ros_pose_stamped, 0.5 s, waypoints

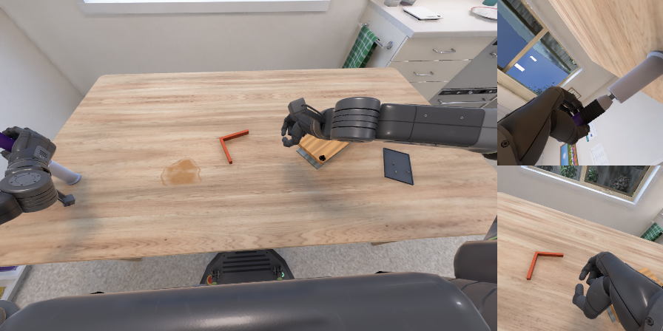R 436 -128 173, 5 37 -93, 100 -8 2, 1, tips 17 35 106, 18 59 107, 7 43 74, -10 40 66, -21 39 60. L 431 620 188, 26 97 -2, -96 26 7, 23, tips 15 -27 124, 21 -66 125, 4 -65 125, -12 -65 122, -27 -62 109. Base. Head -3 53. Camera 107 -3 557, 53 -4 -85, -6 -100 1
right_pose: {position: {x: 0.4364, y: -0.1278, z: 0.1727}, orientation: {x: -0.721, y: -0.665, z: -0.147, w: 0.124}}
right_gripper: {position: 0.0007}
right_thumb: {thumb_x: 0.0174, thumb_y: 0.0353, thumb_z: 0.1062}
right_index: {index_x: 0.0183, index_y: 0.0587, index_z: 0.1073}
right_middle: {middle_x: 0.0066, middle_y: 0.0433, middle_z: 0.0740}
right_ring: {ring_x: -0.0099, ring_y: 0.0403, ring_z: 0.0659}
right_little: {little_x: -0.0208, little_y: 0.0392, little_z: 0.0595}
left_pose: {position: {x: 0.4313, y: 0.6200, z: 0.1880}, orientation: {x: -0.415, y: 0.582, z: 0.445, w: 0.539}}
left_gripper: {position: 0.0230}
left_thumb: {thumb_x: 0.0154, thumb_y: -0.0274, thumb_z: 0.1244}
left_index: {index_x: 0.0207, index_y: -0.0656, index_z: 0.1250}
left_middle: {middle_x: 0.0040, middle_y: -0.0651, middle_z: 0.1254}
left_ring: {ring_x: -0.0123, ring_y: -0.0653, ring_z: 0.1219}
left_little: {little_x: -0.0275, little_y: -0.0616, little_z: 0.1088}
base: {forward: 0.0000, left: 0.0000, turn_left: 0.000}
head: {pan: -0.059, tilt: 0.922}

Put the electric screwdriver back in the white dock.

right_pose: {position: {x: 0.4364, y: -0.1277, z: 0.1727}, orientation: {x: -0.722, y: -0.665, z: -0.147, w: 0.125}}
right_thumb: {thumb_x: 0.0175, thumb_y: 0.0352, thumb_z: 0.1062}
right_index: {index_x: 0.0183, index_y: 0.0588, index_z: 0.1073}
right_middle: {middle_x: 0.0066, middle_y: 0.0433, middle_z: 0.0741}
right_ring: {ring_x: -0.0099, ring_y: 0.0403, ring_z: 0.0660}
right_little: {little_x: -0.0207, little_y: 0.0392, little_z: 0.0596}
left_pose: {position: {x: 0.4316, y: 0.6191, z: 0.1845}, orientation: {x: -0.415, y: 0.582, z: 0.446, w: 0.538}}
left_gripper: {position: 0.0081}
left_thumb: {thumb_x: 0.0129, thumb_y: -0.0557, thumb_z: 0.1143}
left_index: {index_x: 0.0211, index_y: -0.0506, index_z: 0.1199}
left_middle: {middle_x: 0.0044, middle_y: -0.0578, middle_z: 0.1230}
left_ring: {ring_x: -0.0123, ring_y: -0.0618, ring_z: 0.1209}
left_little: {little_x: -0.0277, little_y: -0.0605, little_z: 0.1084}
